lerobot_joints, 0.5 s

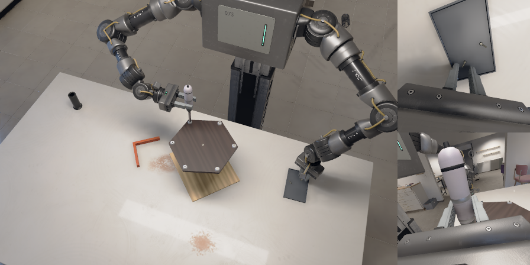R joints 37 59 -68 117 -18 36 -134, 369 -123 335, -9 100 0, 100 9 1, 34. L joints 65 56 -121 106 -40 -26 -72, 338 397 29, 1 0 -100, -41 -91 -1, 22. Torso joints 865. Base. Camera 1138 277 1402, -50 -24 -83, -40 92 -3
{"right_j1.pos": 37.4, "right_j2.pos": 58.7, "right_j3.pos": -67.7, "right_j4.pos": 117.3, "right_j5.pos": -17.7, "right_j6.pos": 36.5, "right_j7.pos": -133.7, "right_grip.pos": 31, "left_j1.pos": 65.3, "left_j2.pos": 56.3, "left_j3.pos": -121.4, "left_j4.pos": 105.5, "left_j5.pos": -40.4, "left_j6.pos": -25.6, "left_j7.pos": -72.4, "left_grip.pos": 20, "t1.pos": 864.6, "forward.pos": 0.0, "left.pos": 0.0, "turn_left.pos": 0.0}

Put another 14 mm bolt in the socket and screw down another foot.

{"right_j1.pos": 37.3, "right_j2.pos": 58.5, "right_j3.pos": -67.9, "right_j4.pos": 117.0, "right_j5.pos": -17.8, "right_j6.pos": 36.5, "right_j7.pos": -133.8, "right_grip.pos": 0, "left_j1.pos": 65.3, "left_j2.pos": 56.0, "left_j3.pos": -122.2, "left_j4.pos": 104.7, "left_j5.pos": -39.4, "left_j6.pos": -25.2, "left_j7.pos": -80.1, "left_grip.pos": 15, "t1.pos": 864.3, "forward.pos": 0.0, "left.pos": 0.1, "turn_left.pos": 0.0}
